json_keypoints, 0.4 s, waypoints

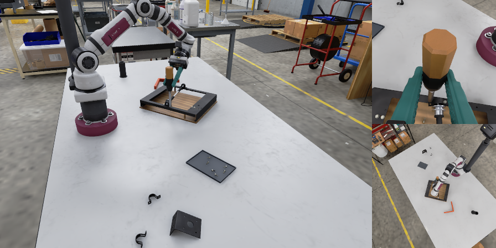R 327 -5 160, -55 -61 -57, -74 67 -1, 30. Camera 53 -998 575, 29 81 -52, 94 -33 1
{"arm": {"points": [392.8, 68.3, 229.1, 345.4, -21.6, 160.5, 308.2, 12.3, 160.2]}}

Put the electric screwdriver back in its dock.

{"arm": {"points": [392.7, 68.0, 228.5, 334.0, -11.3, 159.6, 319.3, 2.1, 159.5]}}
